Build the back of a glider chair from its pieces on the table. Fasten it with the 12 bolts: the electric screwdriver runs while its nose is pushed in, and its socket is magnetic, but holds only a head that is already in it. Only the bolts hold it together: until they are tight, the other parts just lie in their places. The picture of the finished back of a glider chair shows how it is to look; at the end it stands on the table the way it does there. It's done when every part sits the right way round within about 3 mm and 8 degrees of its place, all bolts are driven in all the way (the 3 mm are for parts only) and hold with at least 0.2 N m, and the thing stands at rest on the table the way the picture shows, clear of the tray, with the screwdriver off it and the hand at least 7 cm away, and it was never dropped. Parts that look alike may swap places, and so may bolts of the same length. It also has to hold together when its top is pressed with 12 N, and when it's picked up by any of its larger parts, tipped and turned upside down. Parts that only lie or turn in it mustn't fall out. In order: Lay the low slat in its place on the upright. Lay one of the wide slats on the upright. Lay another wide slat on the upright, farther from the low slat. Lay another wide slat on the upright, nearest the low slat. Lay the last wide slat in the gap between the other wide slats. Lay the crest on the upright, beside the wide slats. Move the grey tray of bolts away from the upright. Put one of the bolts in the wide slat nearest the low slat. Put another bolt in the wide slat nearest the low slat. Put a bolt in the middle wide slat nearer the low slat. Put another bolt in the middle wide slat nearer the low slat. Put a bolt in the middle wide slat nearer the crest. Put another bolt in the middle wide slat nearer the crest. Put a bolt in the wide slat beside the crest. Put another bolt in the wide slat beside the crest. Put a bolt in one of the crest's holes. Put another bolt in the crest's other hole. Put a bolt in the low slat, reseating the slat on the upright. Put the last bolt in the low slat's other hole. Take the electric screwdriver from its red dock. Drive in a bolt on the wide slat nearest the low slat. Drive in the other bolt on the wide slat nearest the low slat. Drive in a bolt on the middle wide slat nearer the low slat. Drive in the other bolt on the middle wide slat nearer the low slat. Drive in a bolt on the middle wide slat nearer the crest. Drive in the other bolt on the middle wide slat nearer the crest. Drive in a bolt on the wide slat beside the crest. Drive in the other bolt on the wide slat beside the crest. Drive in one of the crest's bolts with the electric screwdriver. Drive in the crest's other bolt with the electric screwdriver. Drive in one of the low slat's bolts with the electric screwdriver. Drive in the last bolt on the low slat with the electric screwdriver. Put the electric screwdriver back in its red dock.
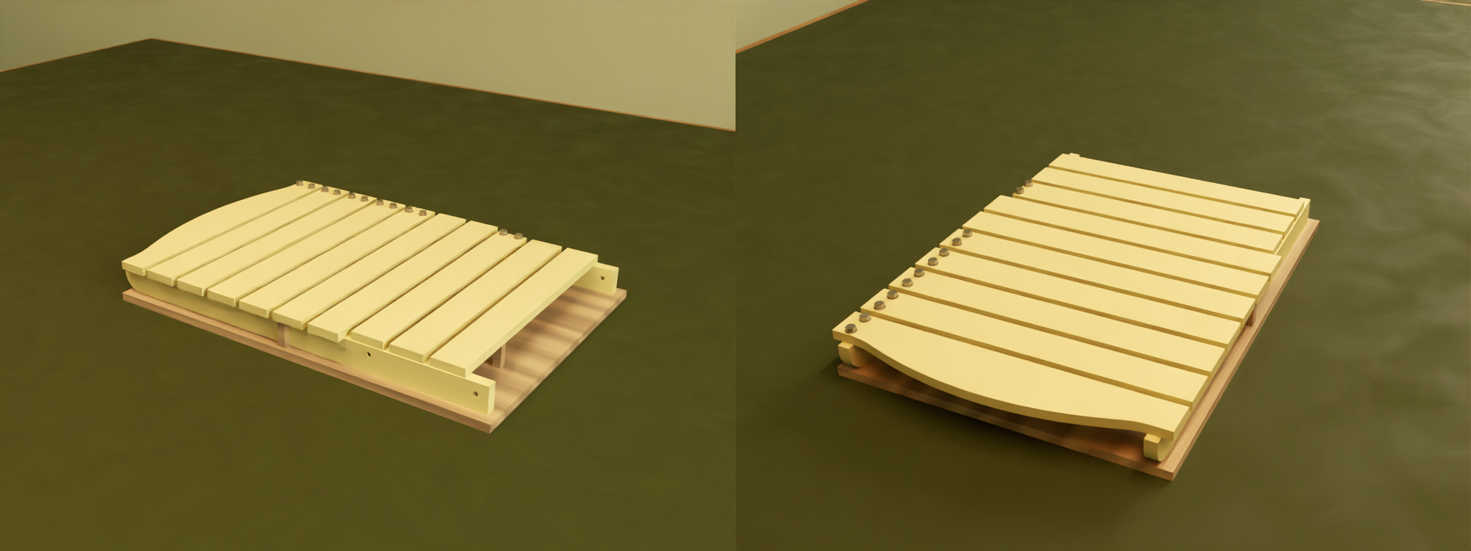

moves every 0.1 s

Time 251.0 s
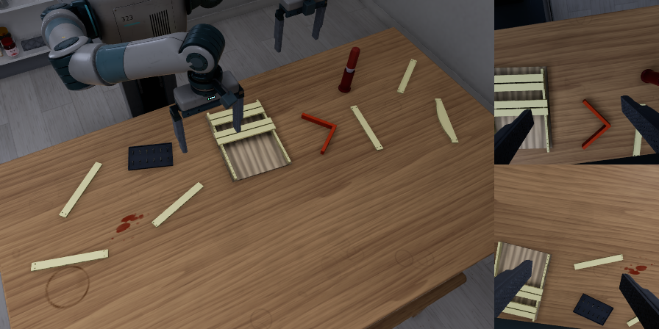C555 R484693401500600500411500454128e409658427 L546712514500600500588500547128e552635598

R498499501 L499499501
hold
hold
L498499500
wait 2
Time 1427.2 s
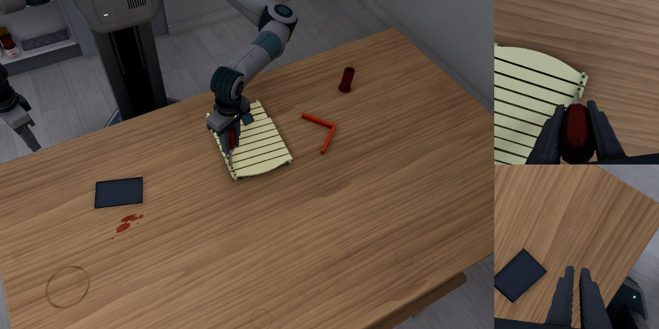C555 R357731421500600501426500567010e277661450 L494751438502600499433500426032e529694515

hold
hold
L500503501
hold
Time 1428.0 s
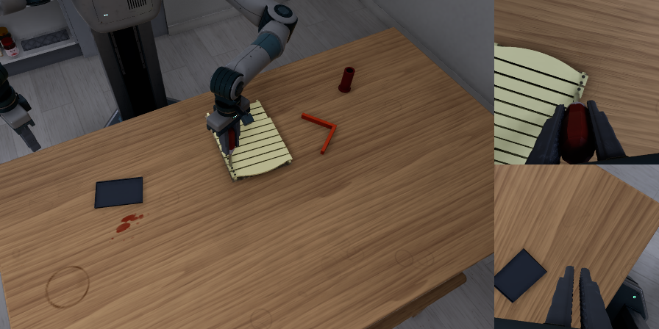C555 R357731421500600501426500567010e277661450 L494751438502600499433501426032e529694515

hold
hold
hold
L500503501
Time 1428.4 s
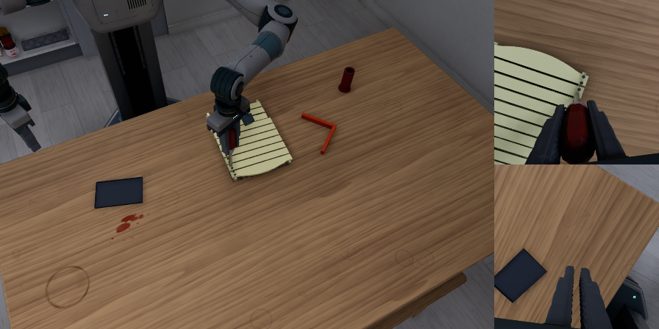C555 R357731421500600501426500567010e277661450 L494751438502600499434500425032e529695515

hold
hold
hold
hold
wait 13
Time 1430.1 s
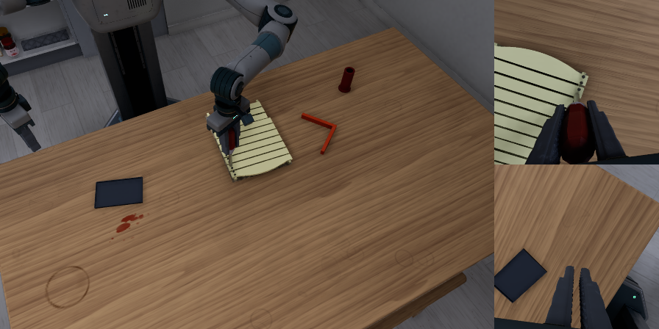C555 R357731421500600501426500567010e277661450 L494751438502600499433501426032e529695515

hold
hold
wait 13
L500502501
L500500501
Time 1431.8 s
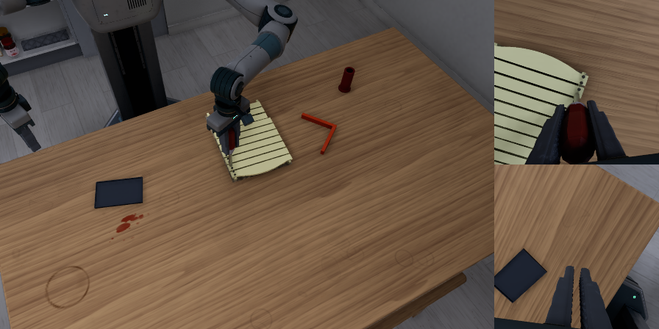C555 R357731421500600501426500567010e277661450 L494751438502600499433501426032e529695515

L501500502498500502500
L503500504495500504500
L506500507492500507500
L509501511488500511500
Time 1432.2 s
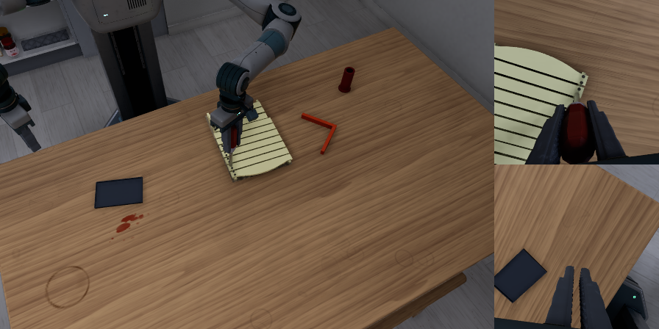C555 R357731421500600501426500567010e277661450 L495751439497600493433492426032e532696519

L510501512487500512500
L510502512486500512500
L508502510489500510500
L506502508492500508500
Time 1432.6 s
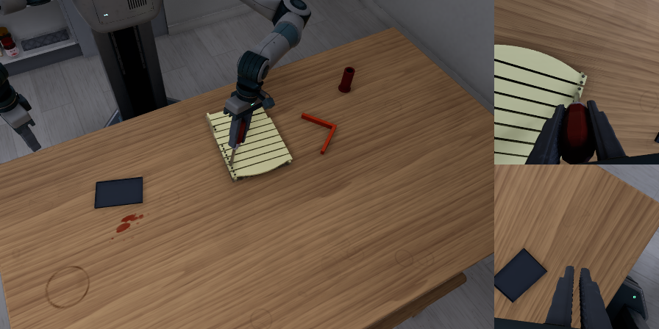C555 R357731421500600501426500567010e277661450 L498751443483596477436471429032e541702534

L504501505495500505500
L502500503
L500497500500500500500
L497495498503500497500
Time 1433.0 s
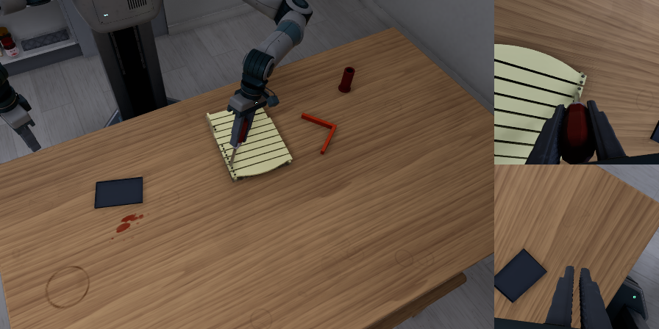C555 R357731421500600501426500567010e277661450 L499751443480595475437468429032e543703539

L495493495507500494500
L492491492510500491500
L491490491511500489500
L490491490511500489500
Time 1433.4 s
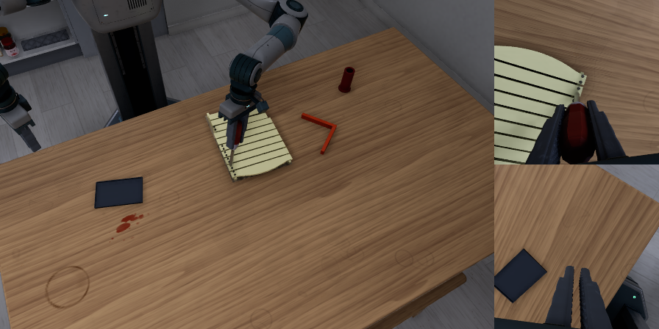C555 R357731421500600501426500567010e277661450 L496749440491599487434485426032e538698527

L492493491511500489500
L493495493510500491500
L495496495507500493500
hold
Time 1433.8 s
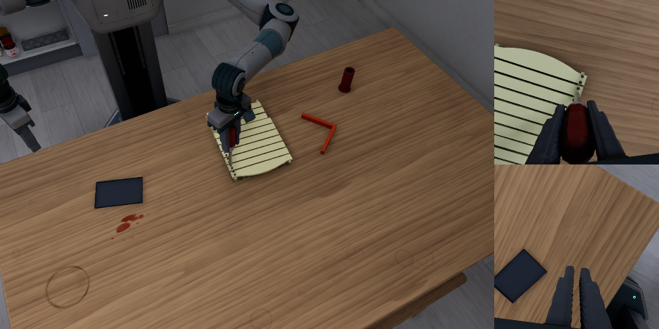C555 R357732421500600501426500567010e277661450 L494748437501600499433500426032e530693515

hold
hold
hold
hold
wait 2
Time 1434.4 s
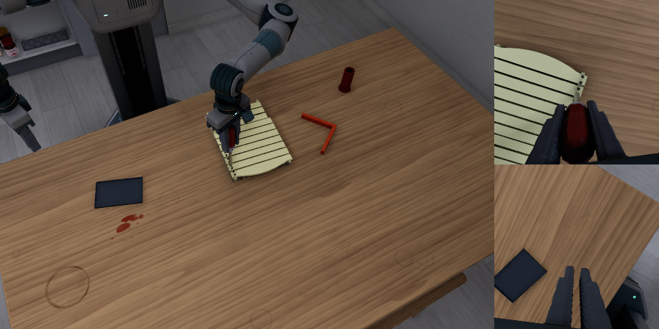C555 R357731421500600501426500567010e277661450 L494748437502600499433500426032e529693514

hold
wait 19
L501498500
L502499497
L503499495
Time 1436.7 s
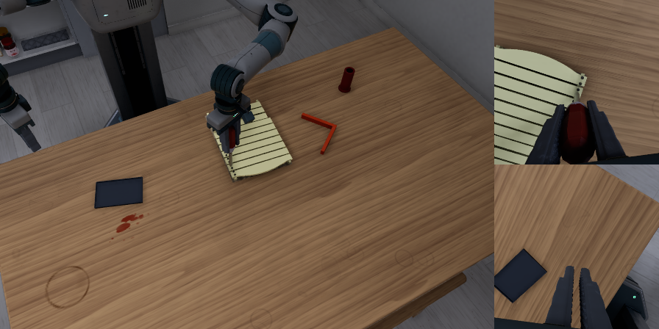C555 R357731421500600501426500567010e277661450 L494748436502600499433500426032e529693514

L503500495
L502500496
hold
L501500500
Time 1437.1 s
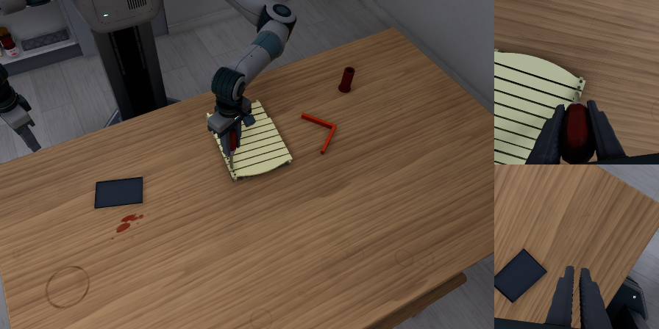C555 R357731421500600501426500567010e277661450 L495749435502600499433501426032e528693513

hold
hold
hold
hold
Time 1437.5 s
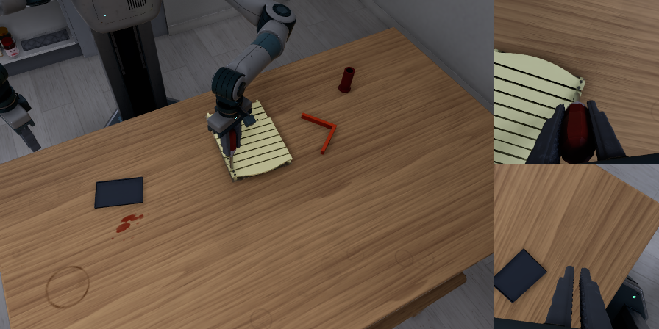C555 R357731421500600501426500567010e277661450 L495749434502600499433500426032e528693513

hold
hold
L500500501
hold
hold
L501500501
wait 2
L501499502
